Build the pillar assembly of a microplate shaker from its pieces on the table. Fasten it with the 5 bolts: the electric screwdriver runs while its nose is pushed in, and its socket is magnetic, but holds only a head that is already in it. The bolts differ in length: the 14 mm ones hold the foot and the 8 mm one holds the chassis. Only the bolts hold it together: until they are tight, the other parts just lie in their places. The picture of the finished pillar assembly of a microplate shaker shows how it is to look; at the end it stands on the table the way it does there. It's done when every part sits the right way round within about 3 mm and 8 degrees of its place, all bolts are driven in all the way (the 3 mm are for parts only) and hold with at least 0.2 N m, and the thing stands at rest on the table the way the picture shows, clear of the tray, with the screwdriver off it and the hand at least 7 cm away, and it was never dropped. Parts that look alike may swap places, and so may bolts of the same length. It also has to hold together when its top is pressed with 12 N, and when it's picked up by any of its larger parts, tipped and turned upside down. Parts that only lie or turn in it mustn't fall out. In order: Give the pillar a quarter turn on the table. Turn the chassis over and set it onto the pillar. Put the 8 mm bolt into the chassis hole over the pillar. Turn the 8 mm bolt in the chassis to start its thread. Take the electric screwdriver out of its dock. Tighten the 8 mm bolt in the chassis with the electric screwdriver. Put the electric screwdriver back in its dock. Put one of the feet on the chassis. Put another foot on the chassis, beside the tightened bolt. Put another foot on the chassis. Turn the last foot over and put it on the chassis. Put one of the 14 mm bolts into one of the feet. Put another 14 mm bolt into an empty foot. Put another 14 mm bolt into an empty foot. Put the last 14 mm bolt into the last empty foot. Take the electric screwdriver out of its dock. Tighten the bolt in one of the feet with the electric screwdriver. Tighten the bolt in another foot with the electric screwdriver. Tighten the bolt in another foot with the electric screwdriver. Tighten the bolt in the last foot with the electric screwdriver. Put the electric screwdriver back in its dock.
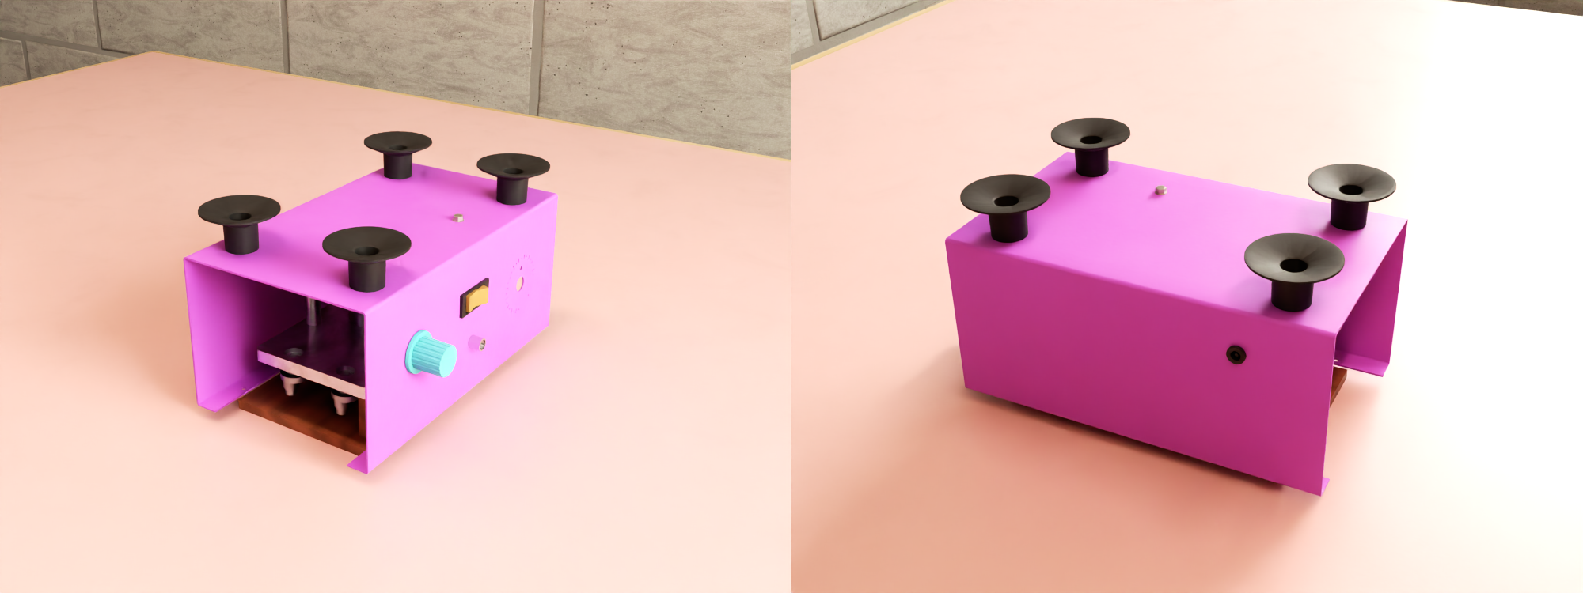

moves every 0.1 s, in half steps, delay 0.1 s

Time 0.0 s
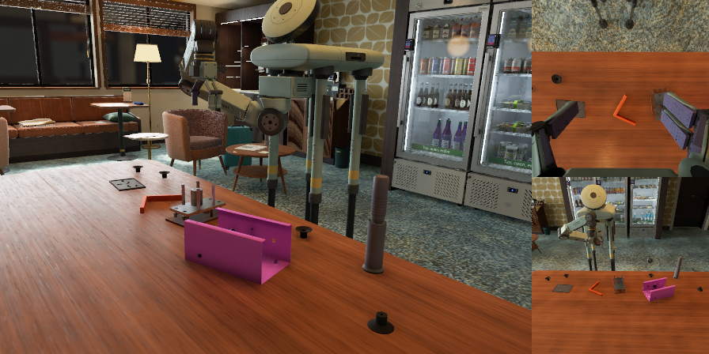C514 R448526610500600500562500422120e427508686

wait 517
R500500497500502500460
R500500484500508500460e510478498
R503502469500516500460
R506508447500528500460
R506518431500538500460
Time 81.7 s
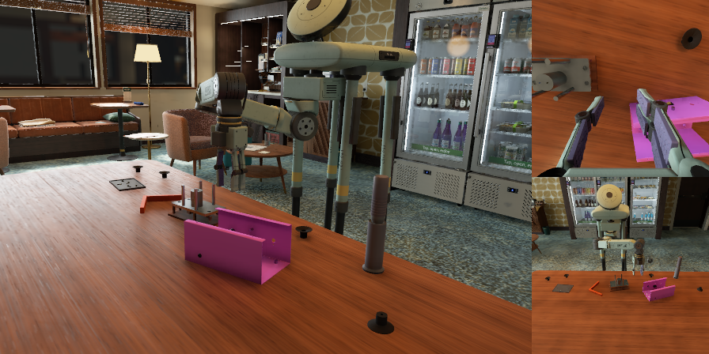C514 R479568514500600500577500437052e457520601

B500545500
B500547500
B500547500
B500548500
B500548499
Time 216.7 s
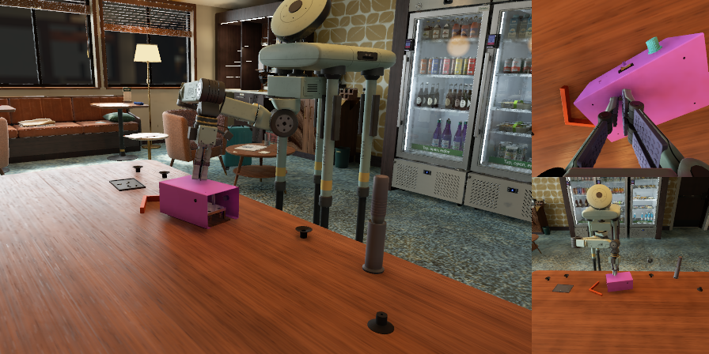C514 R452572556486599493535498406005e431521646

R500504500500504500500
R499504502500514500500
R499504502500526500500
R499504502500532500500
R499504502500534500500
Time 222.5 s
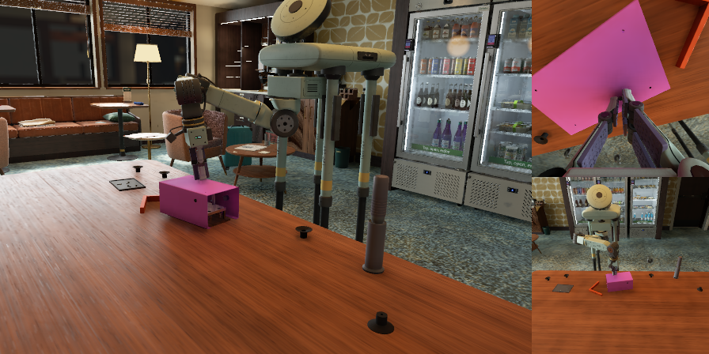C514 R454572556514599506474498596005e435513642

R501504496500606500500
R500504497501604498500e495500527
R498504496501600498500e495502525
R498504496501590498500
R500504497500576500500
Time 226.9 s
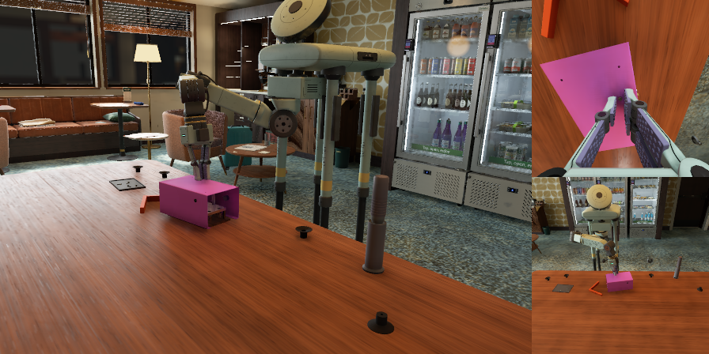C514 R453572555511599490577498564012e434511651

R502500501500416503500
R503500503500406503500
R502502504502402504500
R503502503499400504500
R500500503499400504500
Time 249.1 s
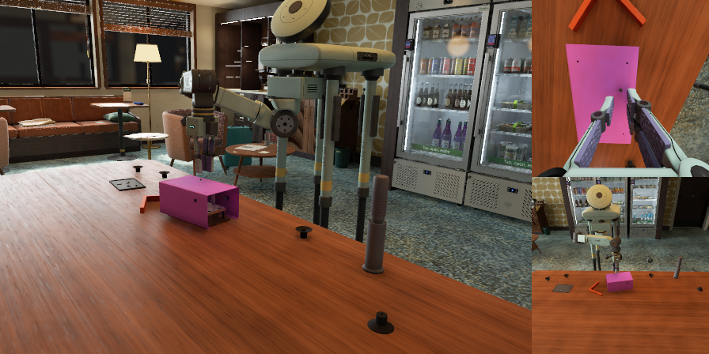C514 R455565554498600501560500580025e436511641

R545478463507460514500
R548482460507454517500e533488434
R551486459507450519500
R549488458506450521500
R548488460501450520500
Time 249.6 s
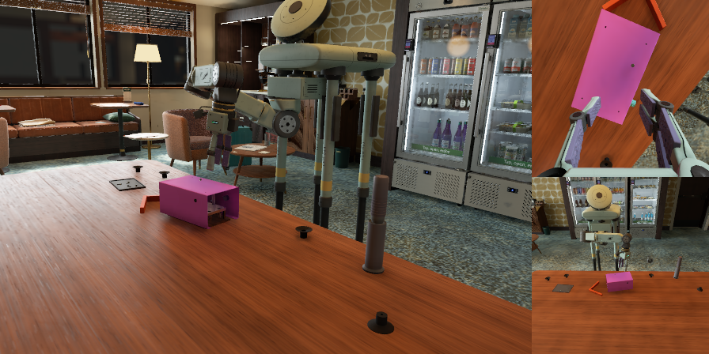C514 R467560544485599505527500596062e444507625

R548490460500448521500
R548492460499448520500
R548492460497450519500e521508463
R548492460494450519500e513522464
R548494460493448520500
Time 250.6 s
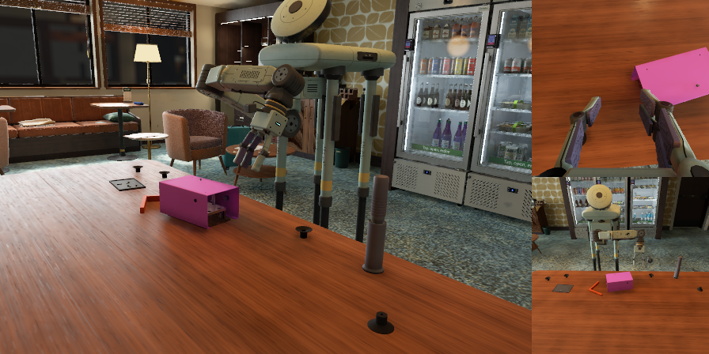C514 R492556523460586470440500580062e456507608

R548494460484450513500e492526493
R550496461482450511500e485544493
R549498458482448508500
R549496458481448507500
R550494461479450506500
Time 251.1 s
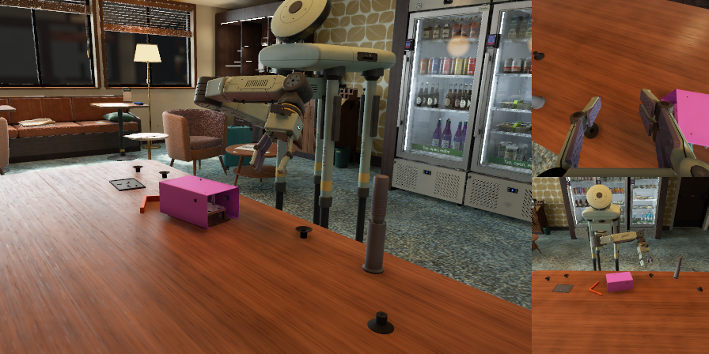C514 R505555512471576442410500544062e453515605

R551498459480450504500
R551500459480450501500
R552500458479448500500
R551498459479448497500
R551500459480450496500
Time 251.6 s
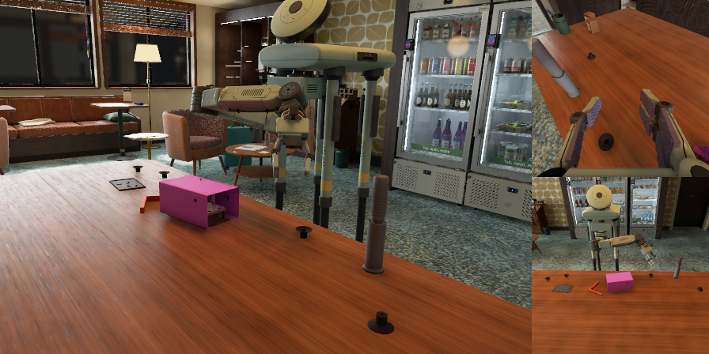C514 R519554501500563423400500500062e450523606

R551500459480450496500
R553502456480448493500
R556502456481448492500
R558504455484448488500
R559504456485452487500
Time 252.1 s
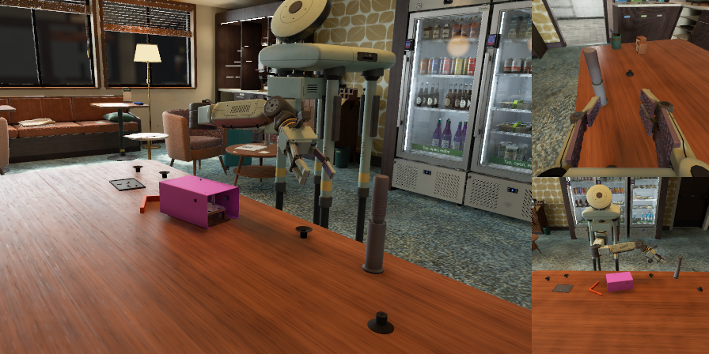C514 R533554490538549422410499455062e449536604

R556508456485458487500
R554510459486464488500
R541512467491474492500
R528512477494484495500
R516508487
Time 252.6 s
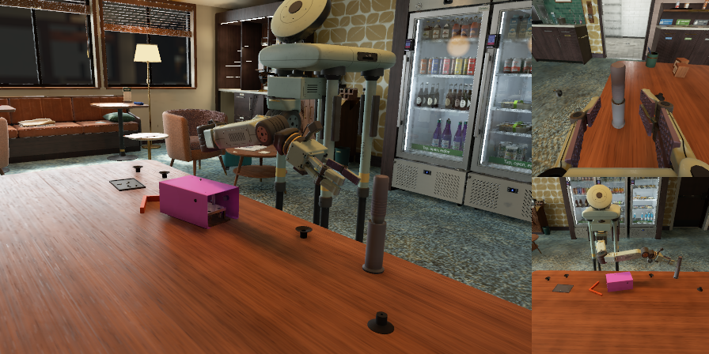C514 R547556479568536436432500427062e458551594

hold
hold
hold
hold
hold
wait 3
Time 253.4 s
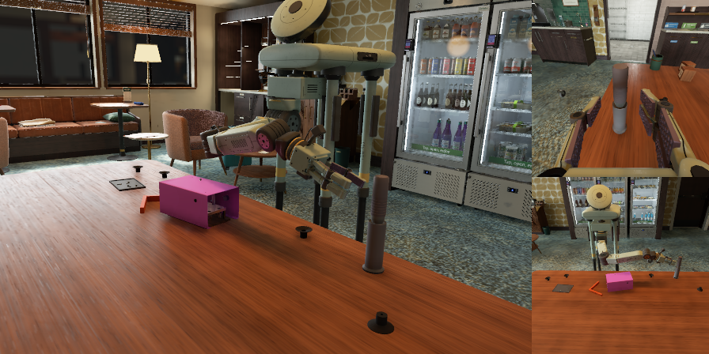C514 R549557478570534438434499425062e461554593

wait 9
R504502495
R511504491
R520508483
R525512477
R531514474
R535516472
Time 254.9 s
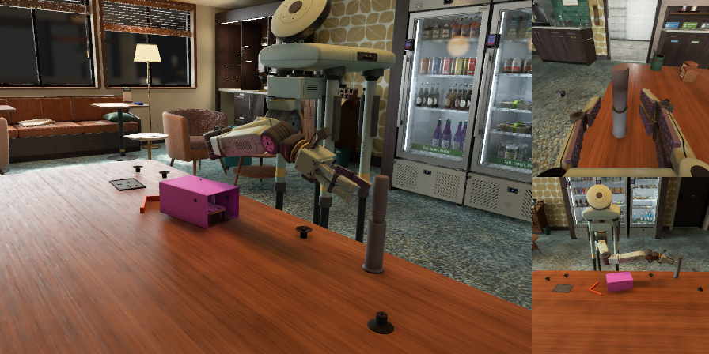C514 R552559475570534438434499425062e465555590

R535516472
R531516474
R522512477500500500500
R517508483
R510506488
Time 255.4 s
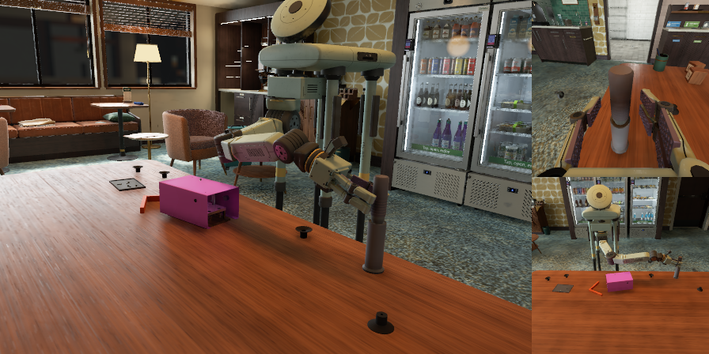C514 R560563468571534438434499425062e474556584

R508504494
hold
hold
hold
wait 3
R500500500500500500460
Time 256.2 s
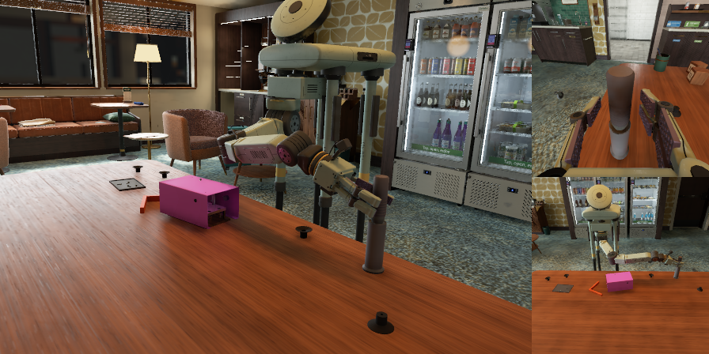C514 R562564466570534438434499425062e476556583

R500500500500500500460
R500500500500500500460
R500500500500500500460
R500500500500500500460
R500500500500500500466
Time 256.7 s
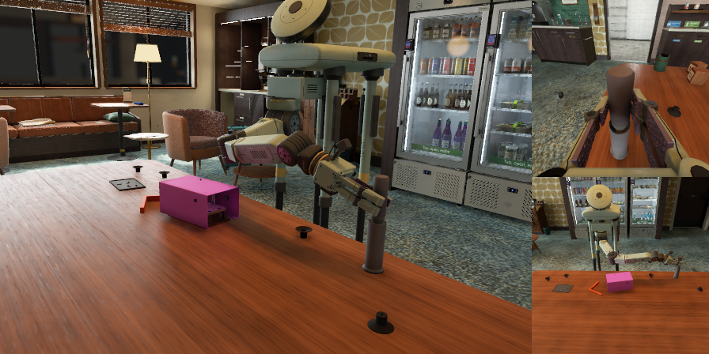C514 R562563466570534438434499425031e476556583

hold
hold
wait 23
R498494499
R498484499
R500464500
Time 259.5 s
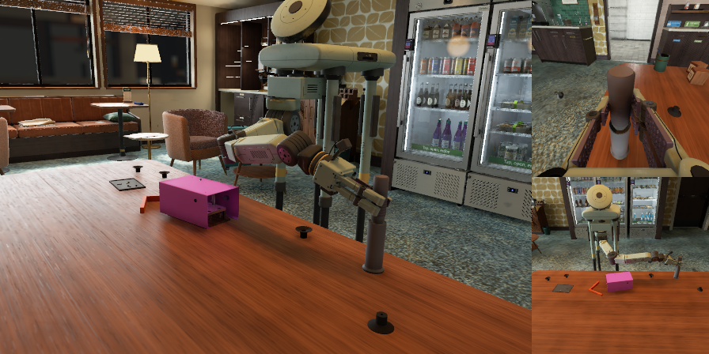C514 R562563466570535438434500425031e476556583

R500446503
R500432503
R502424501
R502420501
R502418501
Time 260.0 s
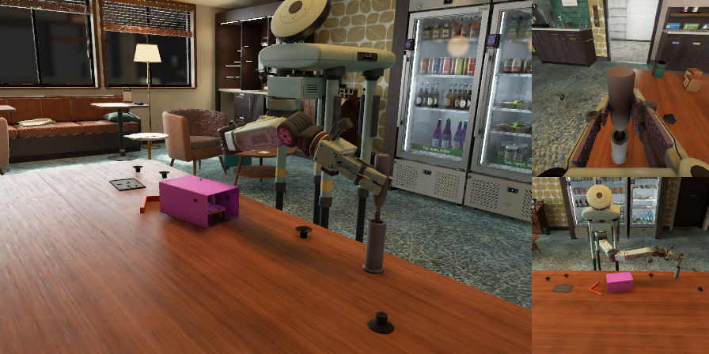C514 R562550466570535438434500425031e476548582

R495420503
R487430512500502500500
R469448526500506500500
R450460539498508499500
R433476553498510499500
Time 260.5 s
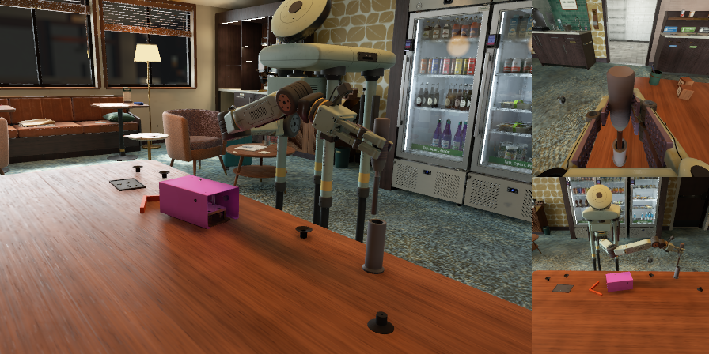C514 R559532469569535437433500426031e474537583

R424490561500512500500
R417496569501514498500
R417498569501514498500
R417500569502514501500
R416500567502516501500
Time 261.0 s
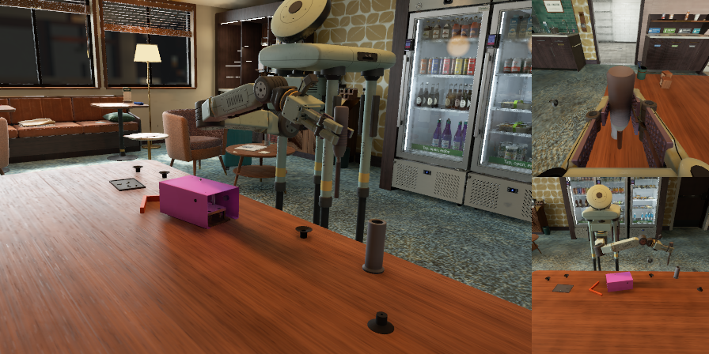C514 R540529485561534428424500435031e453532601

R414500569500516500500
R416500567500516500500
R414502569500516500500
R416502567500516500500
R416502567500518500500
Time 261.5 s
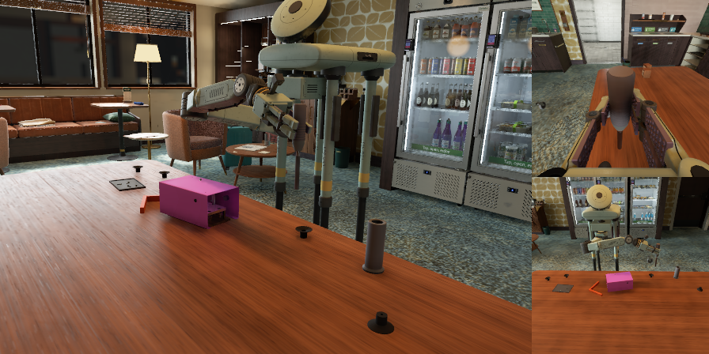C514 R518529503550534420415500447031e437527624

R414500569500518500500
R417500569500516500500
R413502570502516501500
R414502569501516498500
R416502567501516498500
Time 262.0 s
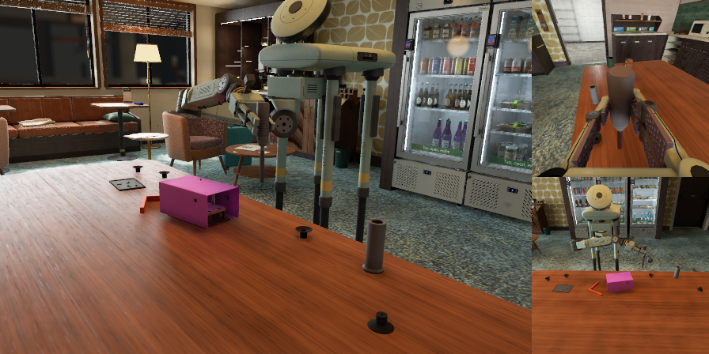C514 R496530521537534414408499461031e429528650

R413504568500518500500
R413504568500518500500
R416504567500516500500
R414504569500516500500
R417506566500514500500
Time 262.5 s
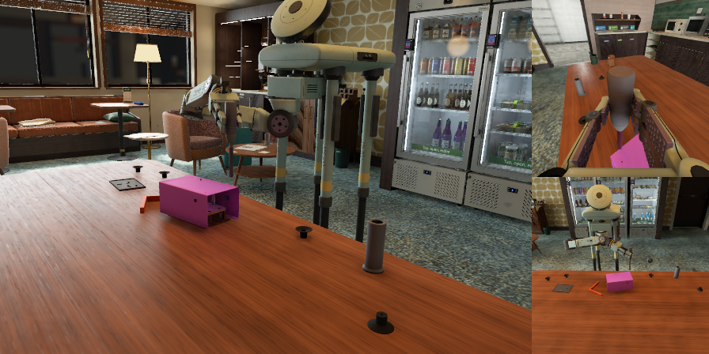C514 R475531539523534409403500475031e429533676

R422508560500512500500
R434506549500510500500
R450504536
R468504525500504500500
R485502511
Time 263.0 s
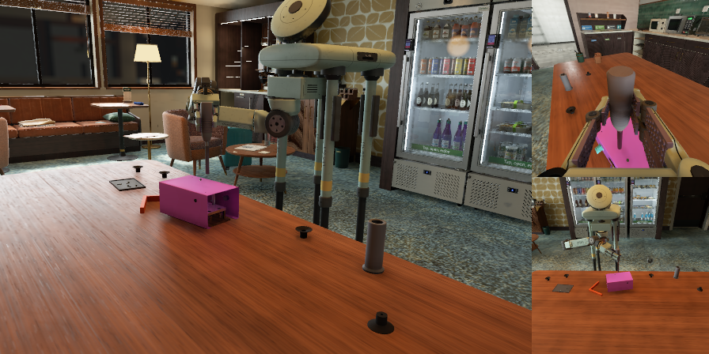C514 R457533553514535407401500485031e433541694

hold
hold
hold
hold
R500498500
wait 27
R497500503502500501500
R493502505
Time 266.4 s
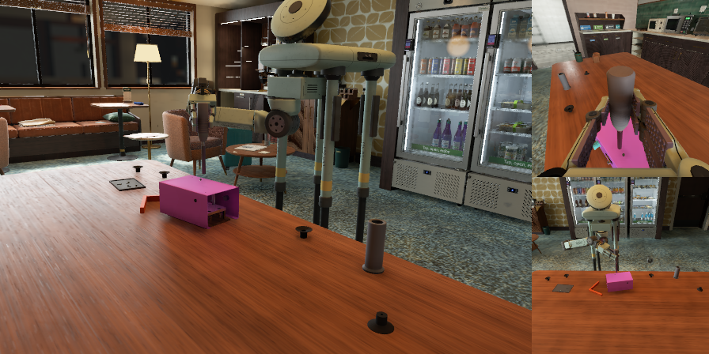C514 R455533554514535407401500486031e433542696

R491502508
R489504509499500502500
R491506508
R493508505
R497506503
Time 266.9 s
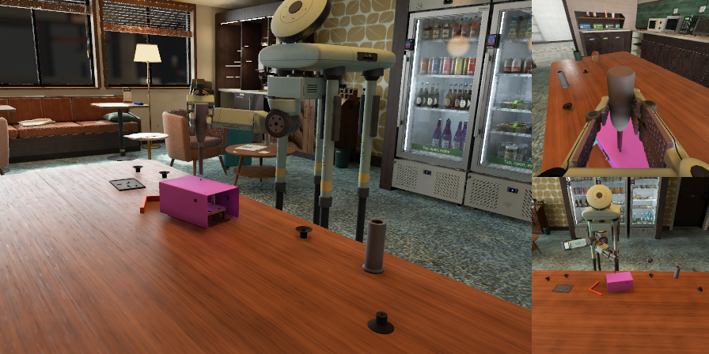C514 R453534556513535407401499486031e434543697

R499506502
hold
R500502500
hold
hold
hold
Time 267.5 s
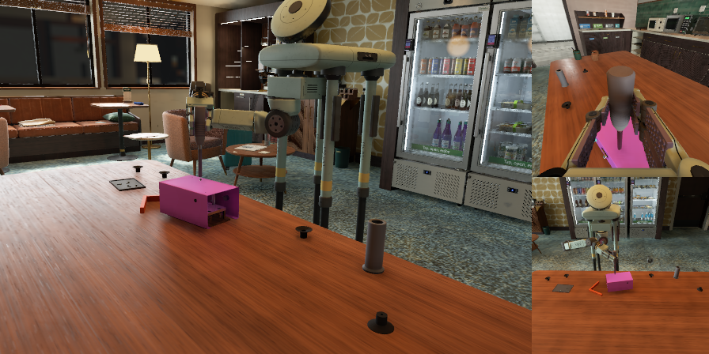C514 R453536556513535407401499486031e434545698

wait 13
R502502501
hold
R502502501
R500502500
R502502501
R500502503
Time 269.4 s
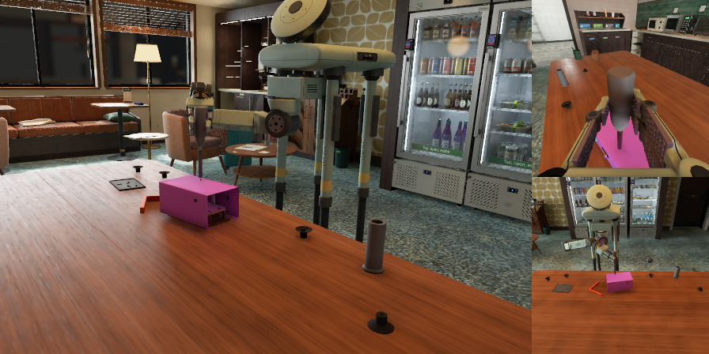C514 R453537556513535407401499486031e434545698

R500502503
R500502500
R500502500
R500502500
R500502500
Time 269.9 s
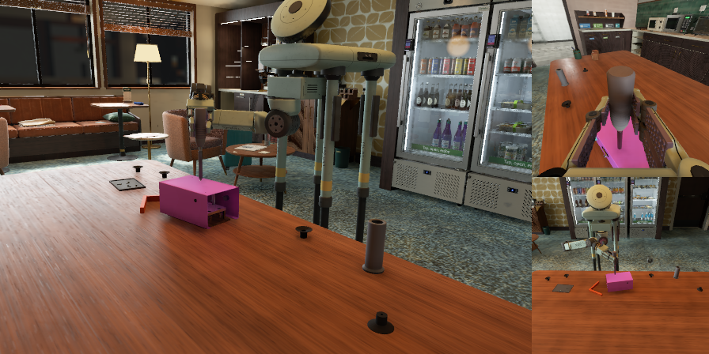C514 R453538557513535407401499486031e434546698

R500502500
R500504500
hold
R500504500
R500506500
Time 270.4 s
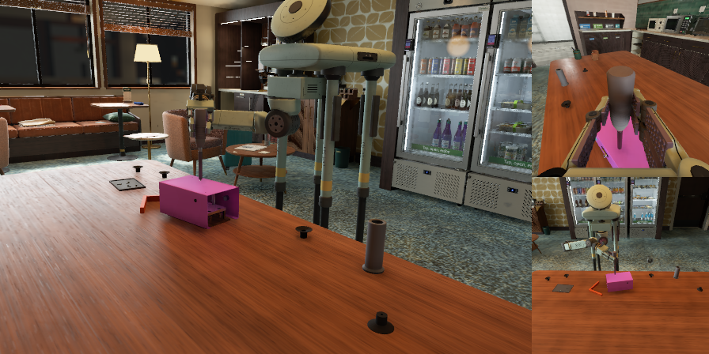C514 R453538557513535407401499486031e435546699

R500508500
hold
R500504500
R500506500
R500508500
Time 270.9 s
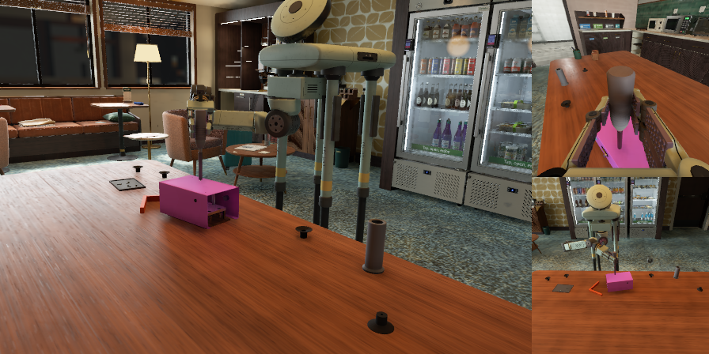C514 R453539557513534407401498486031e435546699

hold
hold
hold
R498506499
hold
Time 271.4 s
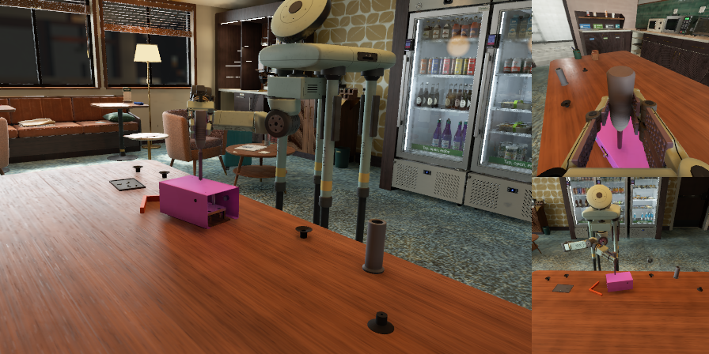C514 R453539557513534407401498486031e435547699

hold
R500508500
hold
hold
hold
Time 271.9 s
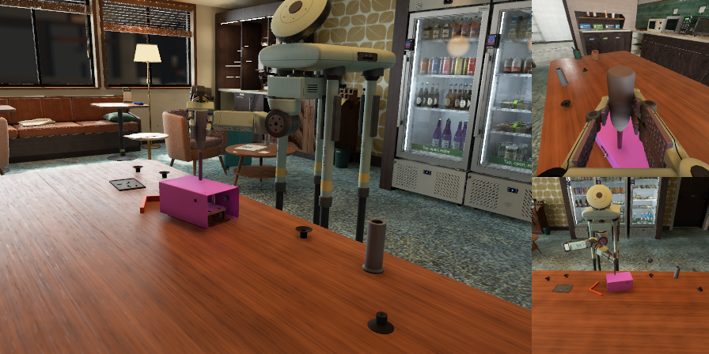C514 R453539557513534407401498486031e435547699

hold
hold
R498508499
hold
R498508499503500500500
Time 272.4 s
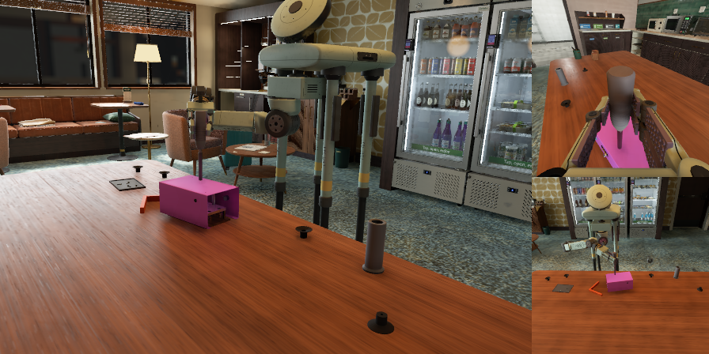C514 R453539557513534407401499486031e435547699

hold
hold
R500508500
hold
hold
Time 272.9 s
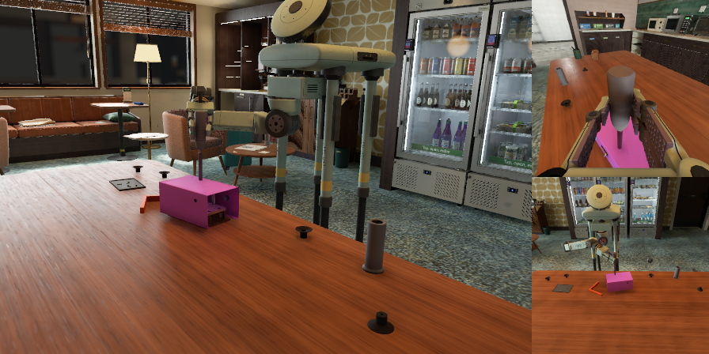C514 R453540557513534407401498485031e435547699

hold
hold
R498508499
hold
hold
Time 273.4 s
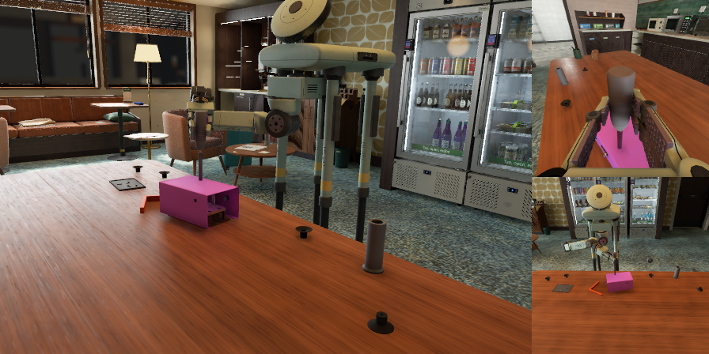C514 R453540557513534407401498485031e435547699

R500508500
R500508500
hold
hold
hold
R500508500
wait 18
R498504499
R500498500
